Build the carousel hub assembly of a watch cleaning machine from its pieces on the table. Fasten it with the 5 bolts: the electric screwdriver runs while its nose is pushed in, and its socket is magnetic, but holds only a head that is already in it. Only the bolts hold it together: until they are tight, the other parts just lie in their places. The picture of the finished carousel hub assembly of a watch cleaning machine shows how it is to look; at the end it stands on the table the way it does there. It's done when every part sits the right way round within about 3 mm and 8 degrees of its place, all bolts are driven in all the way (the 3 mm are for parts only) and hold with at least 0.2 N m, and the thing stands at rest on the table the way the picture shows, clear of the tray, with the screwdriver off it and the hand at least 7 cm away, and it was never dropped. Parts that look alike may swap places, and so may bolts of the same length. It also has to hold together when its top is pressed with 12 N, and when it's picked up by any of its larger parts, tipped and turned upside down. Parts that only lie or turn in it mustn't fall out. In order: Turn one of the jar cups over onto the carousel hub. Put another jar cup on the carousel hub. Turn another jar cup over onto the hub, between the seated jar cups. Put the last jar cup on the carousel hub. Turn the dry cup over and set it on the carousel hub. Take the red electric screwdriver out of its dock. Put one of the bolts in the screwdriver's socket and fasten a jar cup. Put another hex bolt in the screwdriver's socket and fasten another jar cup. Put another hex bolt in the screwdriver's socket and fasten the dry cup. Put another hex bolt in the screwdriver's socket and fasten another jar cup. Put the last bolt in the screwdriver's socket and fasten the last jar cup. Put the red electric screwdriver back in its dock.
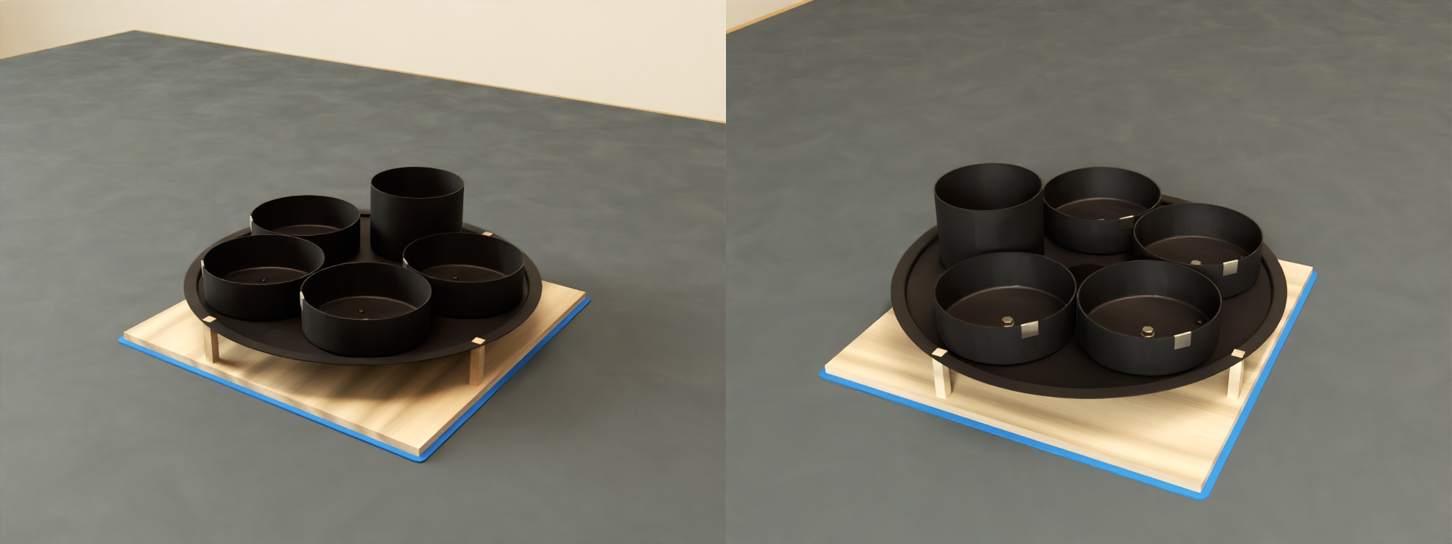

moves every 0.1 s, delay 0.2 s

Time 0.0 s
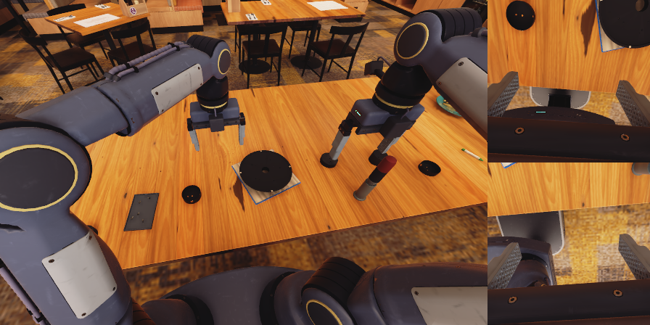C550 R569588324498600500598502519110e588542250 L487603344500600500598500519110e450541276 E490550

R499499499 L499499499
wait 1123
R499495498e500496500 L500495499e500496500
R499488498e500489500 L500488499e500489500
R500483499e500483500 L499483498e500483500
R500484499e500484500 L499484498e500483500
R499491499 L499491499
hold
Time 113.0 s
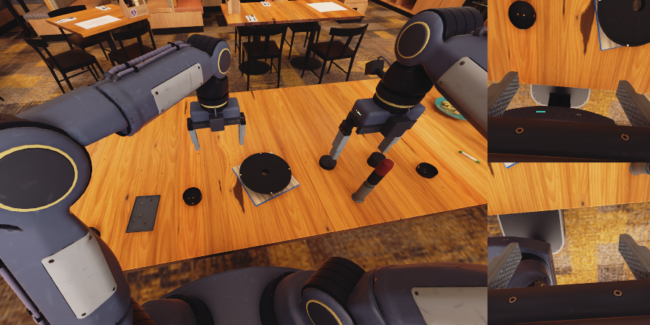C550 R569588324498600500598502519110e588542250 L487603344500600500598500519110e450541276 E490550

L499500499
hold
hold
hold
hold
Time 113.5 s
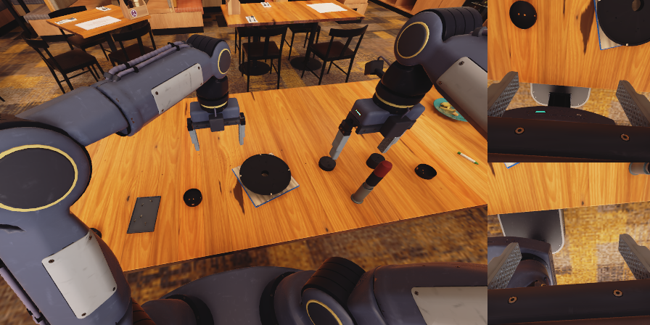C550 R569587324498600500598502519110e588542250 L487602344500600500598500519110e450541276 E490550

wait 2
B501498500
B503490500
B507478500
B512465500
B516454500
B518445501
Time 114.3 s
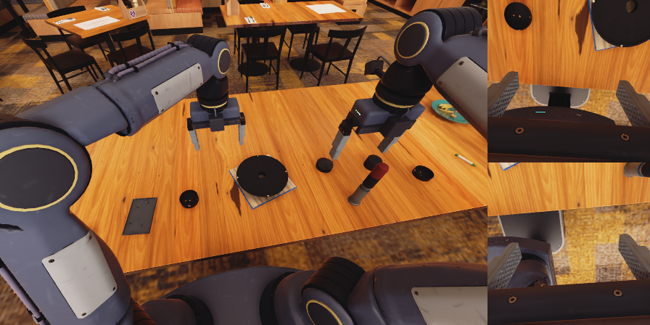C550 R569587324498600500598502519110e589542251 L487602344501600500598499519110e450541276 E490550

B519441501
B519441500
B519444500
B517449500
B514458500
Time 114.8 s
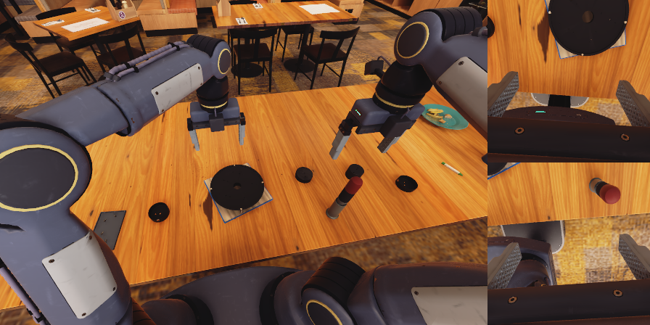C550 R569588324498600500598502519110e588542250 L487602344500600500598500519110e450541276 E490550

B511468500
B506482500
hold
hold
hold
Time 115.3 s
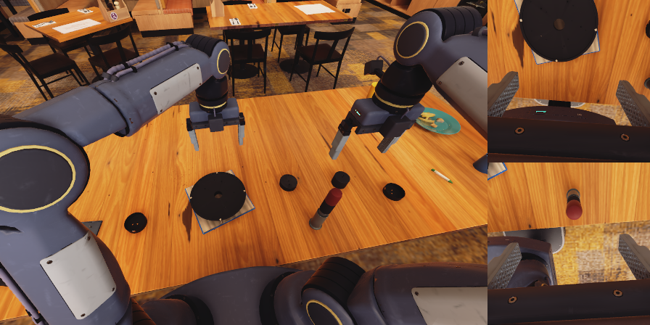C550 R568588324498600500598502519110e588542250 L486602344500600500598500519110e449541275 E490550

hold
hold
hold
hold
hold
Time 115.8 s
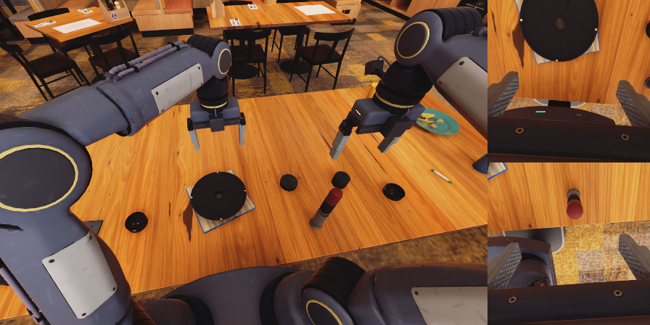C550 R569587324498600500598502519110e588542250 L487602344500600500598500519110e450541276 E490550

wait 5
E503500
E518500
E535500
E543500
E534500
hold
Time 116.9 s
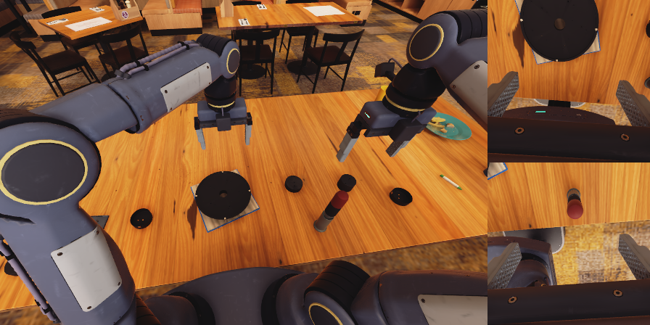C550 R579587317498600500600502508110e590542241 L500602345500600500600500509110e455541281 E496550

hold
hold
hold
hold
hold
hold
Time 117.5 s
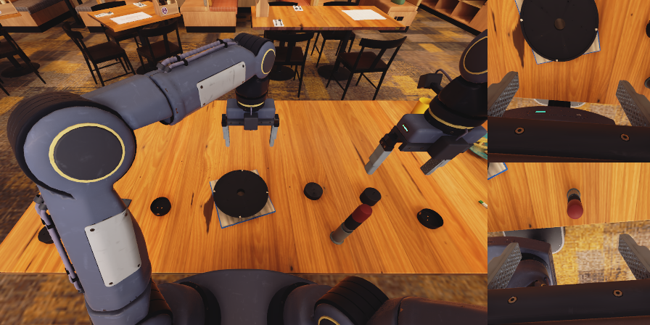C550 R585587312498600500600502502110e591542235 L508602346500600500600500502110e459541285 E500550

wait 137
R499500499500500500480
R499503501
R498508504
R497514509500501500500
R496521513
R494529517501501500500
R493536520501501500500
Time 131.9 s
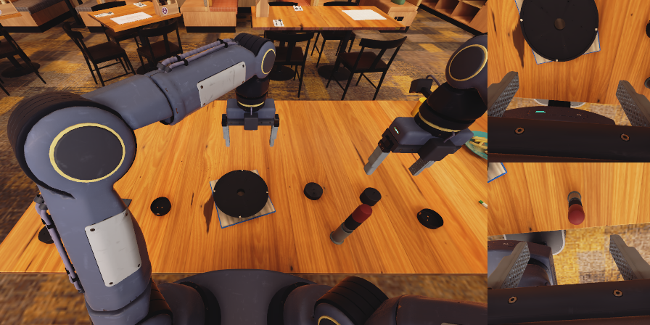C550 R584594315498600500600502501090e590541238 L508602346500600500600500502110e459541285 E500550

R494539521500502500500
R495541522
R495543523501502500500
R495542524
R494541525501502500500
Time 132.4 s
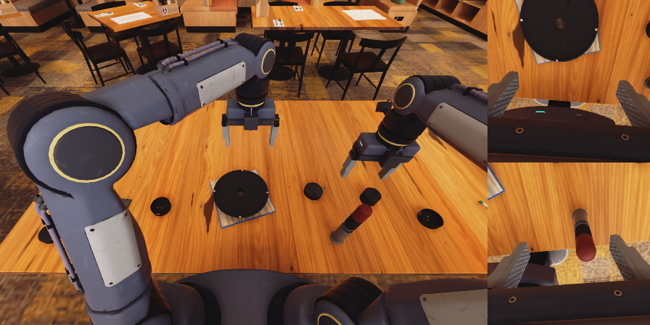C550 R581615327498600499600502497090e583538252 L508602345500600500600500502110e459541284 E500550

R493541525
R492543526501502499500
R493543526
R494542526501502500500
R494540525
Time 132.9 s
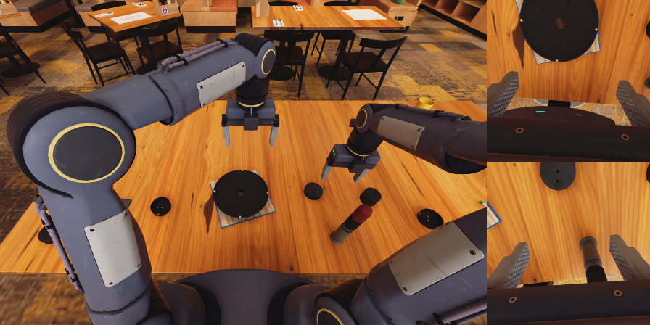C550 R578638341499600500600501494090e575539274 L508602345500600500600500502110e459541284 E500550

R495539525501502500500
R495539524
R496537520501501500500
R496534515
R497527510501501500500
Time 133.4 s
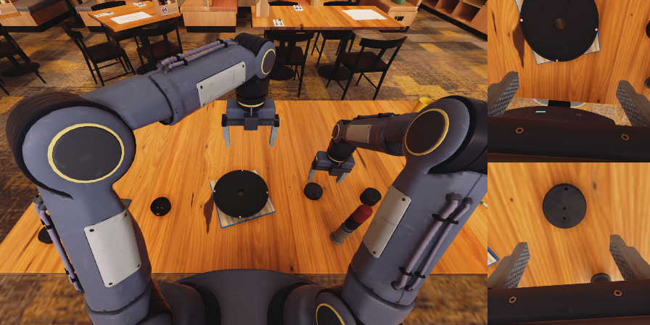C550 R576659354499600500600501491090e571548296 L508602345500600500600500502110e459541284 E500550

R497521507
R498514504
R499508500
R500503499
hold
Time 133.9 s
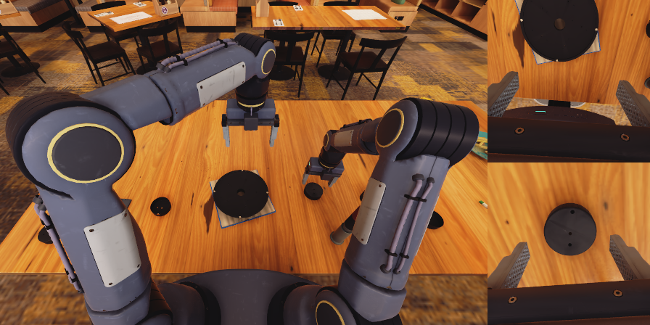C550 R575670357499600501599501490090e570554304 L508602345500600500600500502110e459541284 E500550

hold
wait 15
R499500499
R499503499
R500507499
R501513498
